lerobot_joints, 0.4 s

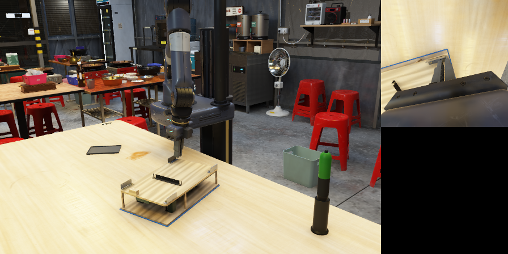R joints -57 50 108 -13 29 140, 266 272 855, 4 -13 -99, -95 -32 0, 6. Torso joints 588. Base. Camera 977 1285 1332, -58 -76 -29, -79 61 -3
{"j1.pos": -56.6, "j2.pos": 50.3, "j3.pos": 107.6, "j4.pos": -13.2, "j5.pos": 28.5, "j6.pos": 140.0, "grip.pos": 5, "t1.pos": 588.4, "forward.pos": 0.0, "left.pos": 0.0, "turn_left.pos": 0.0}

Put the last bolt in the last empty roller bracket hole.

{"j1.pos": -56.7, "j2.pos": 51.7, "j3.pos": 107.3, "j4.pos": -13.8, "j5.pos": 27.4, "j6.pos": 140.8, "grip.pos": 0, "t1.pos": 588.4, "forward.pos": 0.0, "left.pos": -0.2, "turn_left.pos": 0.0}
